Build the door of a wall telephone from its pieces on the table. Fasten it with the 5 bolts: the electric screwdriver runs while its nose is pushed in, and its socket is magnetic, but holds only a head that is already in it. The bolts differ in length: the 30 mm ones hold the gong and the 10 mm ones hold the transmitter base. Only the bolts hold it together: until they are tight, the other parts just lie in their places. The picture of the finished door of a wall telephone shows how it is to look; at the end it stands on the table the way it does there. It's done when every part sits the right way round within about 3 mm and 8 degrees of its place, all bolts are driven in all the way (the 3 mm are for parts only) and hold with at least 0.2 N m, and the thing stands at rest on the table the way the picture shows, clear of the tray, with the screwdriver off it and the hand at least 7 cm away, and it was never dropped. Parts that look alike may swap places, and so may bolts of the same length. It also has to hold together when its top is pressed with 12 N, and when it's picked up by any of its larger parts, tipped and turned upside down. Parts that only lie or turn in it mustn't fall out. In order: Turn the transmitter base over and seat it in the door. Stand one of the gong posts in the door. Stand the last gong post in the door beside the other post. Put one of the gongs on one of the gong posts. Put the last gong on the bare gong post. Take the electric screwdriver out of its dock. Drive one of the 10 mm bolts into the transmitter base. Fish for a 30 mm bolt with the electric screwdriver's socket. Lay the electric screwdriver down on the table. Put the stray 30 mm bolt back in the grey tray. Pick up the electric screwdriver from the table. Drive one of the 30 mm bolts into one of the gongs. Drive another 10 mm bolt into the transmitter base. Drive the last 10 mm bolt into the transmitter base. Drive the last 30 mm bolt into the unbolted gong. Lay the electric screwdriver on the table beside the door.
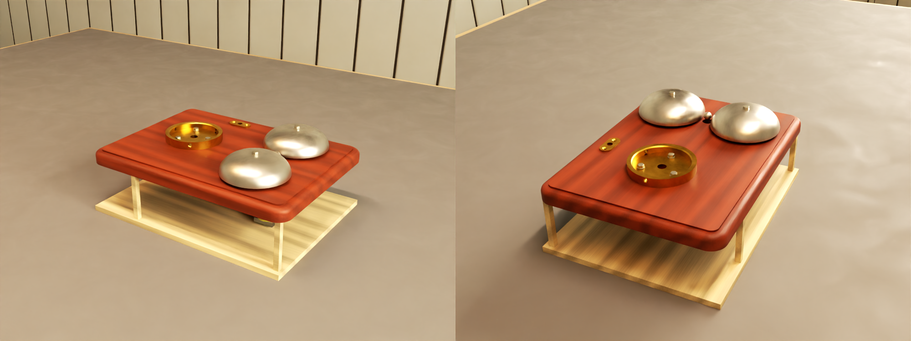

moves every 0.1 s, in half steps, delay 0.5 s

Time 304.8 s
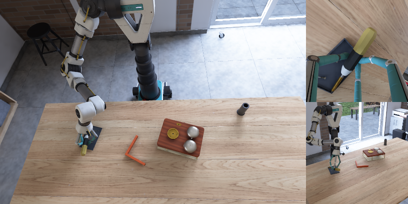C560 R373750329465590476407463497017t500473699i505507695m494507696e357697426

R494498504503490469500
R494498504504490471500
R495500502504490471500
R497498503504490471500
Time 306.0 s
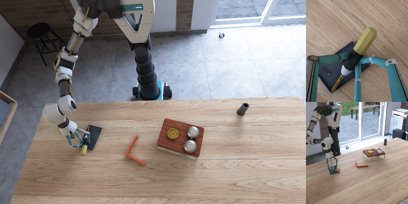C560 R373751328514597481402511482017t500473699i505507695m494507696e348693433

hold
hold
R502496505501498498500
hold
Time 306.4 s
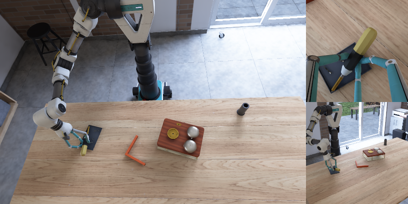C560 R373752328531594484406527478017t500473699i505507696m494507696e347692432

hold
hold
hold
hold
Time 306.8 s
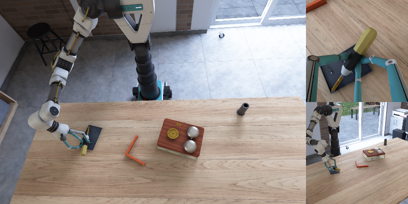C560 R373752328541590486410537475017t500473699i505507696m494507696e348691431

hold
hold
hold
R500494504
R501490503
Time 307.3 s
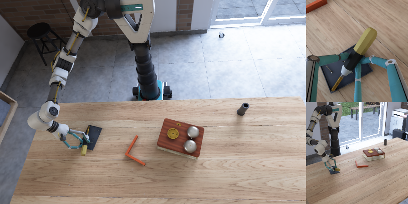C560 R373752328541590486411537475017t500473699i505507696m494507696e348691430

R501486503
R504480500498502504500
R509476495496504509500
R513474491493504515500
R516472490491506520500
R517472488490508522500
R518472489489508524500
R518474489490508522500
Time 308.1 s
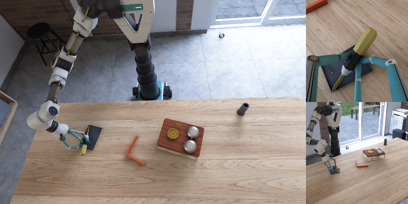C560 R373751328541590487411537475017t500473699i504507695m494507696e347691430

R516478490492506518500
R511484494494504513500
R506488496
hold
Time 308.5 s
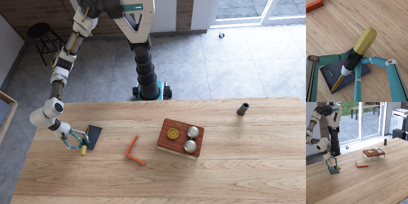C560 R374748326532593481407527477017t500473699i504507695m494507696e347691431

hold
hold
hold
hold
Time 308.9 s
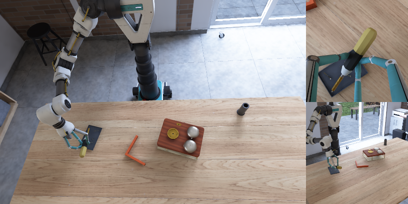C560 R376745323520595476403515479017t500473699i504507695m494507696e348692431

hold
hold
hold
hold
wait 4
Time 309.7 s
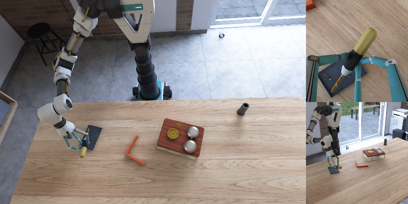C560 R376745323519595475403514480017t500473699i504507695m494507696e348692430

hold
hold
hold
hold
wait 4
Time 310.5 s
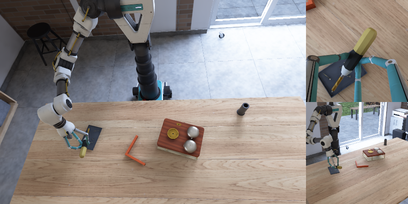C560 R376745323519595475403514480017t500473699i504507695m494507696e348692430

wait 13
R505492504i494475492
R512486503496498498500
R523476506495496496500
R539464507491492491500
R556450508488488488500
R575436510483482484500
R591428513481480480500
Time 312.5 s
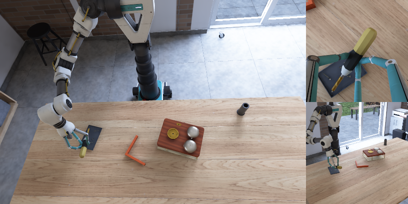C560 R376745323519595475403514480017t500473699i504507695m494507696e348692431

R603422514479478479500
R610424515477478478500
R615428513474476479500
R617434514474478479500
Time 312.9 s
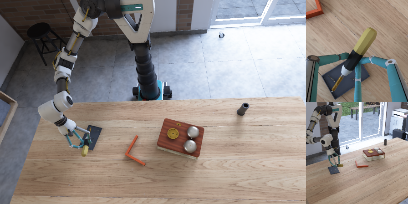C560 R381740323524593472405517475017t500473699i504507695m494507696e348692432

R621438514472478479500
R623442515472478479500
R627446516470480480500
R629452517470480480500
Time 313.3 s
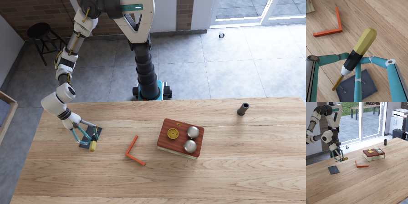C560 R398728324537586465410523462017t500473699i504507695m494507696e349694434

R631458516470482480500
R632462514470482480500
R634468515469482481500
R636472516467482481500
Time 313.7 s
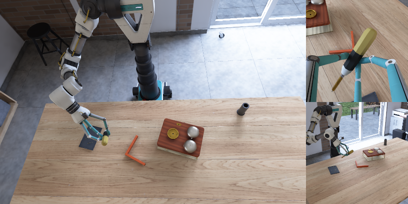C560 R418718325551575458419526448017t500473699i504507695m494507696e353699435

R638478515467484481500
R638482515467486481500
R639486513466488482500
R641490514466488482500
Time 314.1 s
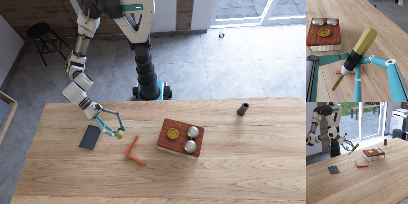C560 R440711327563562453428524435017t500473699i504507695m494507696e360705437

R640496516466488482500
R637502514464490482500
R632508514466490482500
R622512512468492483500
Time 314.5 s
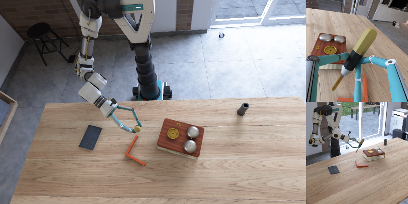C560 R462706328573546450437519425017t500473699i504507695m494507696e372713438

R607512512472494485500
R586514509477496487500
R564512509484498493500
R541506506489498495500m508476492
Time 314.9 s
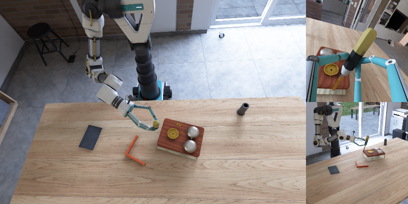C560 R486704330580528448443509418017t500473699i504507695m494507696e386719441

hold
R510498502
hold
hold
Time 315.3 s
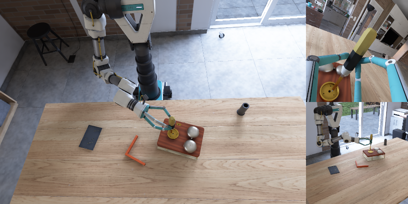C560 R504706331584513448447500415017t500473699i504507695m494507696e396722443

hold
hold
hold
hold
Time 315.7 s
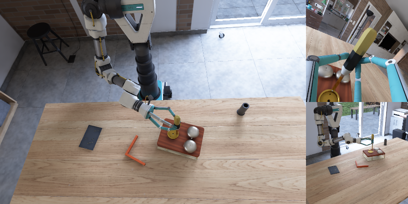C560 R509707331585508448448497415017t500473699i504507695m494507696e398722443

hold
hold
R501500503
R501502503502500501500
R501506503
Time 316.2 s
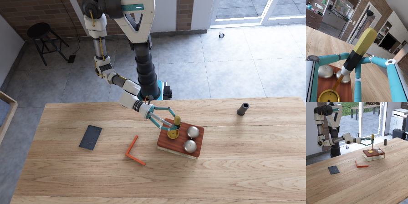C560 R509707331585508448448497415017t500473699i504507695m494507696e398722443

R501508503503500503500
R502508501i495475493
R504506502
R504504502501500503500
R503500503
hold
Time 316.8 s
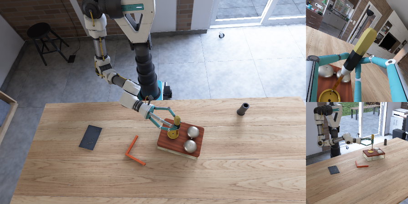C560 R509707331585509448448498415017t500473699i504507695m494507696e398722443

hold
hold
hold
hold
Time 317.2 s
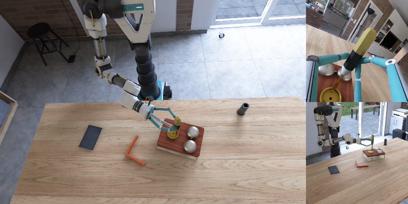C560 R509709331585510448448498415017t500473699i504507695m494507696e398722443

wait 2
R502498501
R500498500
R500500500
hold
R501500503
R501502503
hold
R504502502
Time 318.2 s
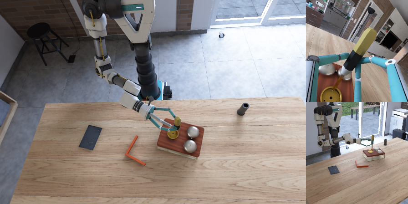C560 R509709331585511448448498415017t500473699i504507695m494507696e398722443

R504504502
hold
R501498503
Ri494475492
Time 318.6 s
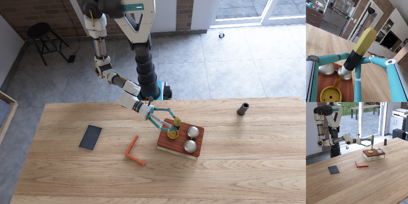C560 R509710331585511448448498415017t500473699i504507695m494507696e398722443

hold
hold
hold
hold
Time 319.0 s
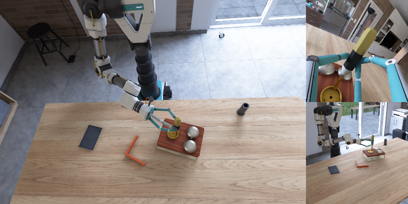C560 R509710331585511448448498415017t500473699i505507696m494507696e398722443

hold
hold
hold
hold
R502496501
R502494501
R504492502
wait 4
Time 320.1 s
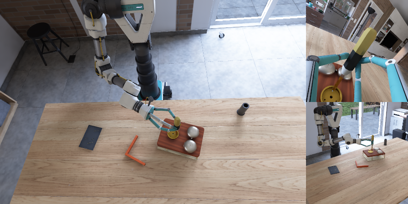C560 R509710331585511448448498415017t500473699i505507695m494507696e398722443

hold
hold
hold
hold
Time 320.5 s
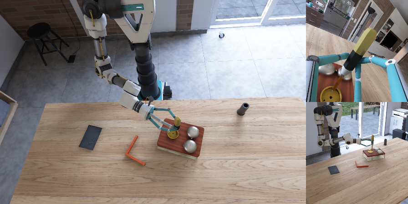C560 R509710331585511448448498415017t500473699i504507695m494507696e398722443

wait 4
R503500503
R503502503
hold
R502502501
R502502501
R501502503
R501502503
R501502503
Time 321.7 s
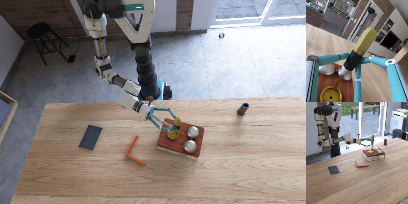C560 R509710331585511448448498415017t500473699i504507695m494507696e398722443

hold
R504502502
R504502502
R503502503
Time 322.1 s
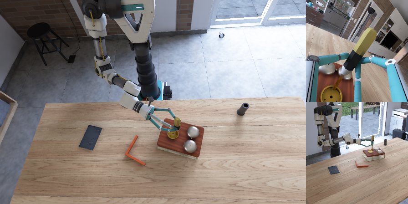C560 R509711331585511448448498415017t500473699i504507695m494507696e398722443

R501502503
hold
R502498501
hold
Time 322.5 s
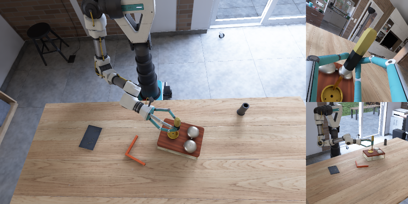C560 R509712331585511448448498415017t500473699i504507695m494507696e398722443

hold
hold
hold
hold
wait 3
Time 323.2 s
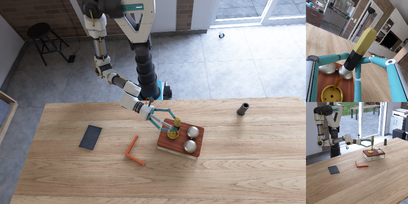C560 R509712331585511448448498415017t500473699i504507695m494507696e398722443

hold
R501500503
R501502503
R501504503
R501506503
hold
R502506501
R504506502
R504508502
hold
R501506503
R501506503
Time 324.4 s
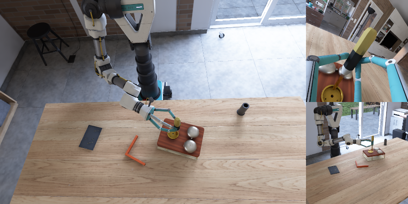C560 R509712331585511448448498415017t500473699i505507695m494507696e397722443

hold
R501508503
hold
hold
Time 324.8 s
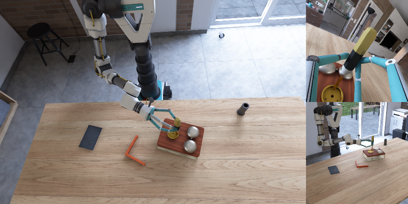C560 R509712331585510448448498415017t500473699i505507695m494507696e397722443

R502508501m507476492
hold
hold
R501508503
